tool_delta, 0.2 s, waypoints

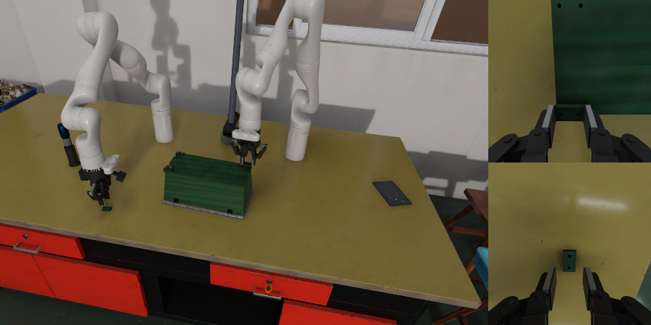R -466 746 811, 0 100 0, -4 0 -100, 30. L 46 639 924, 2 100 8, -97 0 23, 31. Camera 809, 3 58 82, 100 -5 0

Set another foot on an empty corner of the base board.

R500500500500501500500 L501500505500500500491
